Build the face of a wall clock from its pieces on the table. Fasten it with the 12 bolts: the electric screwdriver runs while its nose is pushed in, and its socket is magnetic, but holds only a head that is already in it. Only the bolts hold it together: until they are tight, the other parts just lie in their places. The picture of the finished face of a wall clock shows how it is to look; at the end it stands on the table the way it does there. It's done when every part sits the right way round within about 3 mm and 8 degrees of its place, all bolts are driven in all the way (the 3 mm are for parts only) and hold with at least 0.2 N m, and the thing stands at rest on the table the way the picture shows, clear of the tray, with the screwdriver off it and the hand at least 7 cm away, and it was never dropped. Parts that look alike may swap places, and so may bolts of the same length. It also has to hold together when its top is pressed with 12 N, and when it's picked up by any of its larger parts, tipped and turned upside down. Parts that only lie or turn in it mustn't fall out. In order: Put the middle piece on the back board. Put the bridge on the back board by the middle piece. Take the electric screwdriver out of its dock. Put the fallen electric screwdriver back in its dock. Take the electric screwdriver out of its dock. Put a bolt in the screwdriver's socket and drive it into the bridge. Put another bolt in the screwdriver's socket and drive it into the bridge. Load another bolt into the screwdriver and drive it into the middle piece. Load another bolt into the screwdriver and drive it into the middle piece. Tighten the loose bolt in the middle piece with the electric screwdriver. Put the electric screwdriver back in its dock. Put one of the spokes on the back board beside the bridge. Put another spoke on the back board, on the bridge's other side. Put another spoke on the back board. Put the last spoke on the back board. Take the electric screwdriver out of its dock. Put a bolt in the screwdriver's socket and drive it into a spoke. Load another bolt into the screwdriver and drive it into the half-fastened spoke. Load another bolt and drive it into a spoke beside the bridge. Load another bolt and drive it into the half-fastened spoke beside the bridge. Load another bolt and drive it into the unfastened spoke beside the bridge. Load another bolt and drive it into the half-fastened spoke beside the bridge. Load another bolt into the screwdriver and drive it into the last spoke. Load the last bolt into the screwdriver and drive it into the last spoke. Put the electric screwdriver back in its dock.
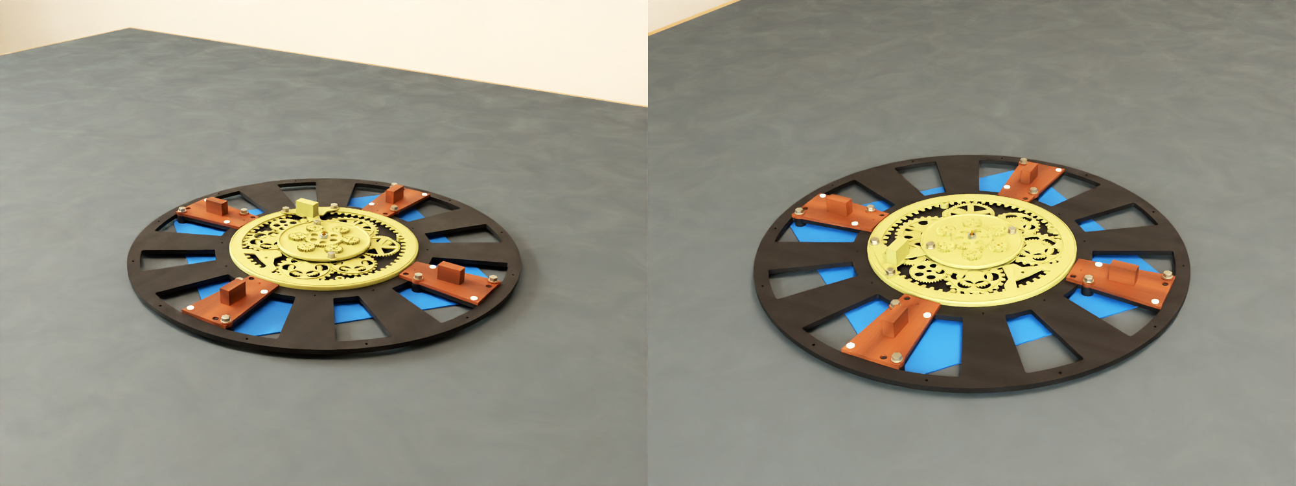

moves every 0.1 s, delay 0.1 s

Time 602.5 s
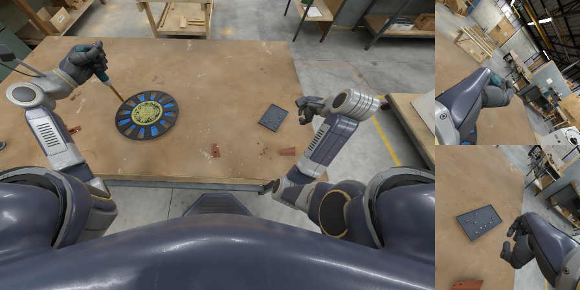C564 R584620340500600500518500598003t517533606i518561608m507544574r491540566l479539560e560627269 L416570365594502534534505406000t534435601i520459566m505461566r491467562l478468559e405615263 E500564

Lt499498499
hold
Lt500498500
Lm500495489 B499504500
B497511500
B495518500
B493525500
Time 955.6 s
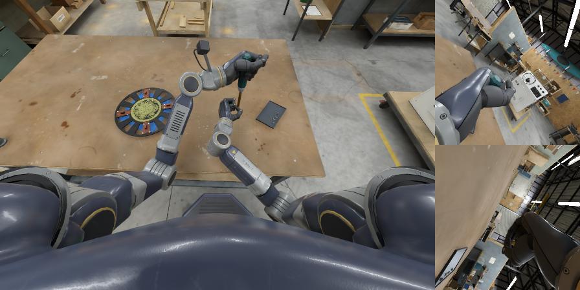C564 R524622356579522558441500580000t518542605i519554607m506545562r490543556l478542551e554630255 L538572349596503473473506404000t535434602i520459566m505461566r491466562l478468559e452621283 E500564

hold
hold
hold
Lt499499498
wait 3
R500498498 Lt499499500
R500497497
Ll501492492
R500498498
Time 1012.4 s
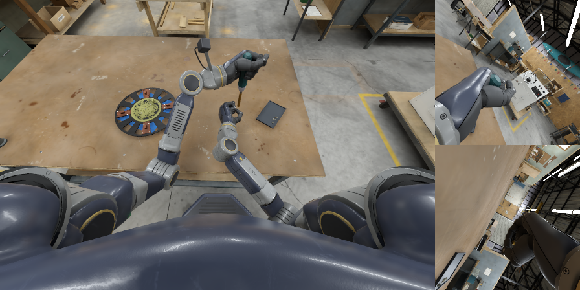C564 R523623354571521568431500572000t518541606i519553607m507545563r490543556l478542551e555630246 L538572349596504473473505404000t535435602i520459565m505461566r491466562l478468559e454621283 E500564

R501497503500488500500
R502496503500487500500
R501496502500490500500
R501497501500494500500
hold
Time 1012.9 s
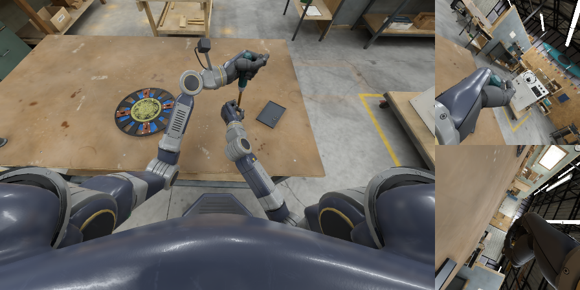C564 R523622356557522579419501558000t518541606i519553607m507545563r490543556l478542551e556630239 L538572349596504473473505404000t535435602i520459565m505461566r491466562l478468559e454621283 E500564

hold
hold
Lt499498498r499490493
Lm501494489
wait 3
Lm500494489
hold
Lt499499500
R499498499
R499497498 Lm499494489
R500497498501499500500i503487492
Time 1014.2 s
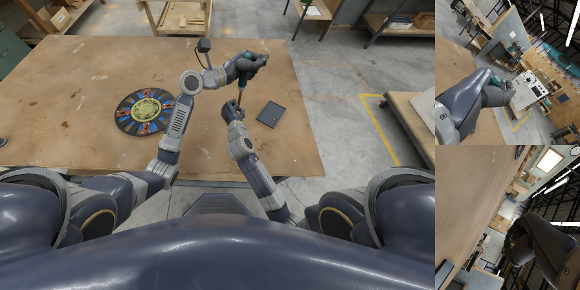C564 R523621356555522580417501556000t518541606i519553607m507545563r490543556l478542551e556630239 L538572349596504473473505404000t534435602i520459565m506461566r491466561l478468559e454621283 E500564

R500498498t502515490
R500498498500497500500
R500498498500494500500 Lr498489494
R500498499500492500500
R501500499500489500500i503487491
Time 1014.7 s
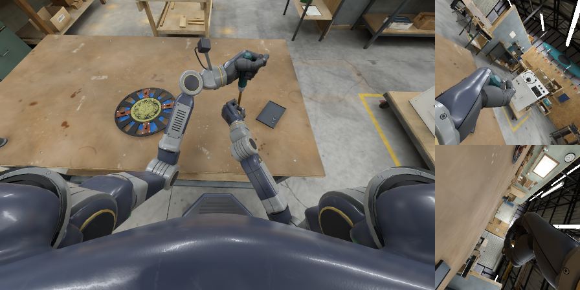C564 R523620356550522584414500551000t518541606i519553608m507545563r490543556l478542551e556630236 L538572349596504473473505404000t534435602i520459565m505461566r490466562l478468559e454621283 E500564

R500500499500495500500
R499500499500507500500 Lt500498499
R498500500500515500500
R498499501500518500500
Lr499489493
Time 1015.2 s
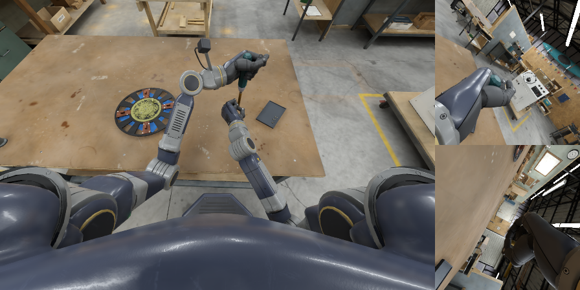C564 R523620356556522580418501557000t518541606i519553608m507545563r490543556l478542551e556630238 L538572350596504473473505404000t535435602i520459565m505461566r490466562l478468559e454621283 E500564

R500499499500498500500
R501499497500493500500 Lm500494489
R501499498501495500500 Lt499498498
R500499499
R499499500500500500500
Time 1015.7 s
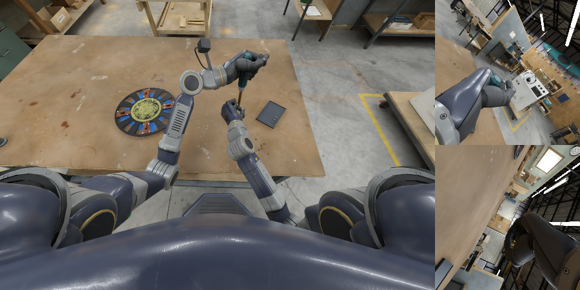C564 R523620356555522581417500556000t518541606i519553608m507545563r490543556l478542551e556630239 L538572349596504473473506404000t535435602i520459565m505461566r490466562l478468559e453621283 E500564

Lr499489493
hold
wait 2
R500500499500499500500
R500501499500498500500
hold
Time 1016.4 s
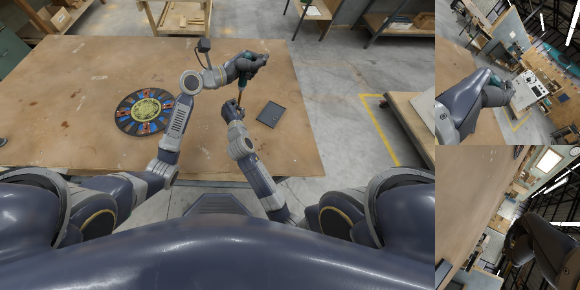C564 R523620356555522581417500556000t518541606i519553608m507545563r490543556l478542551e556630238 L538572349596504473473505404000t534434601i520459565m505461566r491466562l478468559e454621283 E500564

hold
Lt500499499
Lm501494489
Lt500499500
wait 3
Lm500494489
hold
Rt502513491i502489493
R500499499t501506497i501495498 Lm499494489
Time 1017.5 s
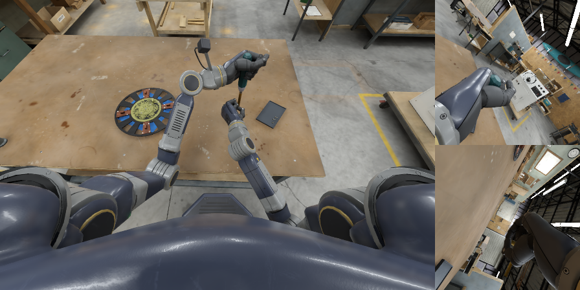C564 R523620356554522581416500555000t518541606i519553608m507545563r490543556l478542551e556630238 L538572349596504473473505404000t535435602i520459565m506461566r491466562l478468559e454621283 E500564

Rt500499500i499500500 Lt499498498
Rt500498500i499502500
Rt500497500i499504500
Rt500496500i499505500
Rt500493501i499508500m500499505r500499502l500499501
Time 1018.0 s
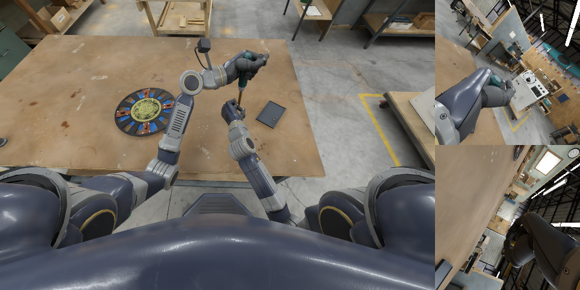C564 R523620356554522581416501555000t517538606i519555608m507545563r490543556l478542551e556630238 L538572349596503473473505404000t535435601i520459565m505461566r491466562l478468559e454621283 E500564

Rt500494501m500499506r500498506l500498505
Rt500496500m500500506r500498506l500499504
Rm500500506r500499503l500499503
Rm499499505r500500502l500500502
Rr500500502 Lt499498500
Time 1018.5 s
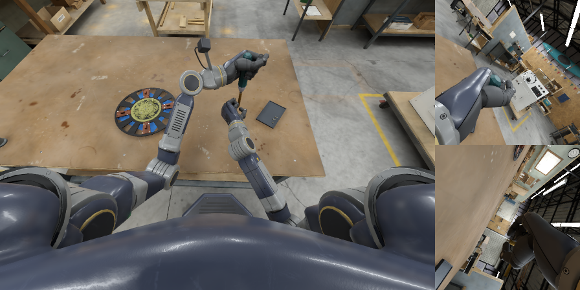C564 R523620356554522581416500555006t517532606i518563608m506544572r490540562l478539556e556630238 L538572349596504473473505404000t535435601i520459565m505461566r491466562l478468559e454621283 E500564

R499500498m500500502r500500502l501500502 Lm500494489l500492491
R498500496r500500502
R497501493r500500502l500500502
R499501485 L499497499
R504502477t500502500i500497500 L497495500
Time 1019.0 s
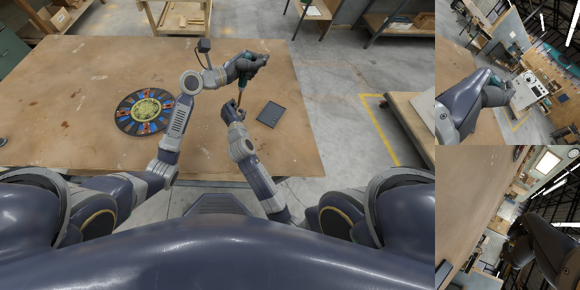C564 R522621354554522581416501555006t517532606i518563608m506543574r490540566l479539559e556630237 L538572349596503473473505404000t534435603i520459565m505461566r491466561l478468559e454621283 E500564

R511502478497502504500t500503499i500497499 L490494504501499501500t500498498
R517501486492505510500t501508497i502493496m500500498r500500498l501500498 L482493508501497501500
R520500496488507514500t501513494i502488494m500500497r500500497 L470497513500495500500
R520500504485508517500t501513494i502489494m500500497r500500497l501500497 L460503516500492500500t499498498
R521500508484509519500t501507497i501493498m500500497r500500497 L456506517500491501500
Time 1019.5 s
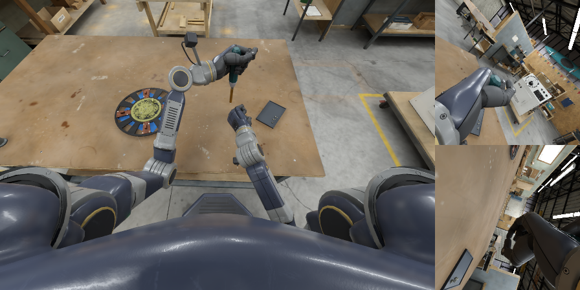C564 R530623347554541573421495561000t518541603i520553604m507543572r490540564l479540557e556628230 L528570355598503479479505402000t535434602i520459565m505461566r491466561l478468559e452621284 E500564

R522500508484509519500t500494503i499506504m500500502r500500502l500500502 L456506518500491501500r499489494
R522500508484509519500r500500502l500500502 L456506518501491500500
R522500508484509519500t499494503 L456507518501491501500t499499499
R522501509484509519500m500500502r500500502l500500502 L456507518500491501500
R523501509484508519500 L456506518500491500500
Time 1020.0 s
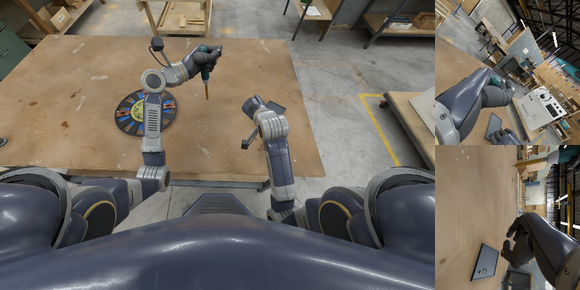C564 R542624351543578546436490576000t518536606i519559608m507543573r490540565l479540558e554630247 L504574366600504497496506400000t534435601i520459565m505461566r491466562l478468559e447623280 E500564

R524503509484500515500 L456506518500491500500
R524504508485490510500 L456507518500491501500m501494490
R524505508487483507500 L456506518500490501500
R523506509488479506500 L457506518500490501500t500499500l501492492
R523507510487477506500 L457506518500491501500
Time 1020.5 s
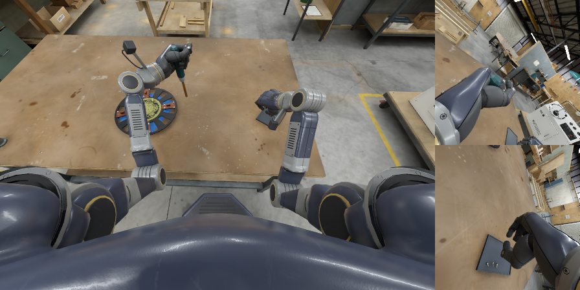C564 R554628355520595525428498569001t517535607i519559608m507543574r490540566l479540560e558628266 L479578377599504515514505401000t534435601i520459565m506461566r491466562l478468559e443623279 E500564

R523508510487477506500 L456507518500491501500e489496505
R523510508488478505500 L456507518500490500500m500494489
R522513507489479505500 L456506518500490500500
R520517505491482504500 L456505517500491501500m499494489r499489493
R518522503493485503500 L456505517500490501500
